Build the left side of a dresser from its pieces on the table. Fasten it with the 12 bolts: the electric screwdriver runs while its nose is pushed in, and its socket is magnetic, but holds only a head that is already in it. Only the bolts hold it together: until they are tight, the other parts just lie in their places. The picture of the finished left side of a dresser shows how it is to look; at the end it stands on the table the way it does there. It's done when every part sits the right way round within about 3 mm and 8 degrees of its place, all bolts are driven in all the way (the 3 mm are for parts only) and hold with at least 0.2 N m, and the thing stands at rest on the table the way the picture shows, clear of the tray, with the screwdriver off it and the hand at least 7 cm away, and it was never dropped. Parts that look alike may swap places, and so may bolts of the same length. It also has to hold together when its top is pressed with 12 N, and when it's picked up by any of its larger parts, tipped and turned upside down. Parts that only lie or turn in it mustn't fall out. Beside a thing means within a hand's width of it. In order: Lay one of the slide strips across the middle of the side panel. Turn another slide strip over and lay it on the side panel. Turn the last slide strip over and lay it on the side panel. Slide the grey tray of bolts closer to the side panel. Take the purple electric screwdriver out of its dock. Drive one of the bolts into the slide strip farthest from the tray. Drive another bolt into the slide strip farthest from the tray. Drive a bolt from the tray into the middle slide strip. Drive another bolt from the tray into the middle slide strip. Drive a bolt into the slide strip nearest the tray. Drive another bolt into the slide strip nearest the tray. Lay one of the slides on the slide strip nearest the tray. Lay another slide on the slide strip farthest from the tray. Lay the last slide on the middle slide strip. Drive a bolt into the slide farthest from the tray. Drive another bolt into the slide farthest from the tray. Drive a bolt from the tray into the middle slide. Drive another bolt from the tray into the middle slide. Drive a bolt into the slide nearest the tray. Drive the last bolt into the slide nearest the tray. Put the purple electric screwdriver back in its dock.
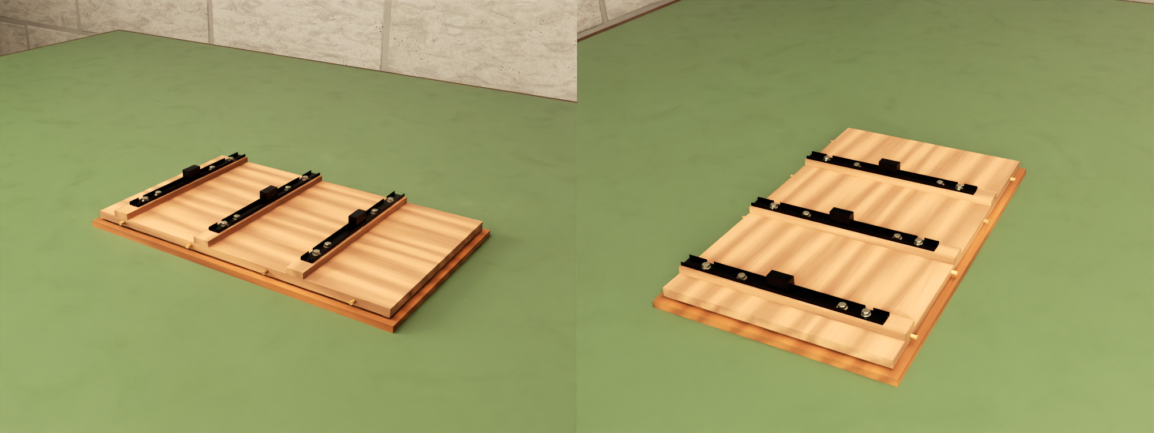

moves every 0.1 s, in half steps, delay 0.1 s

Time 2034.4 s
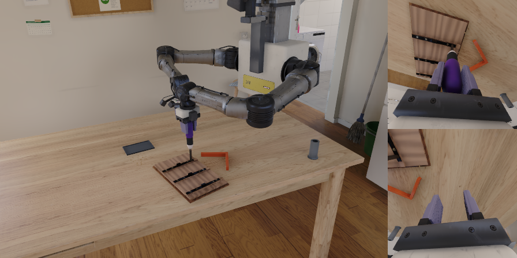C526 R477655597500600498435502576046e452593673 L484654549498600496579503561034e553612507

hold
hold
hold
hold
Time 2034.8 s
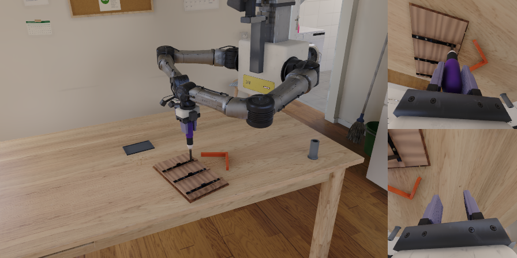C526 R477655597500600498435502576046e452593673 L484654549498600496579503561034e553612507

hold
hold
hold
hold
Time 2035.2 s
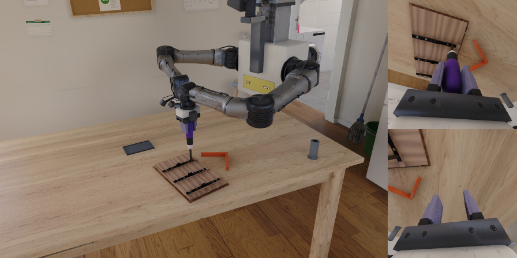C526 R477655597500600498435502576046e452593673 L484654549498600496579503561034e553612507

hold
hold
hold
hold
